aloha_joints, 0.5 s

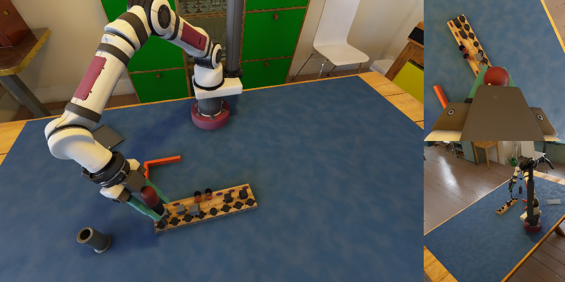R joints 36 46 72 6 81 -132, 454 -199 157, 22 40 -89, 87 -50 -1, 30. Camera 654 -95 614, -63 9 -77, 18 98 -3
[0.636, 0.798, 1.262, 0.105, 1.410, -2.300, 0.38]

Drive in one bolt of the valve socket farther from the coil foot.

[0.429, 0.786, 1.236, -0.158, 1.320, -1.934, 0.00]
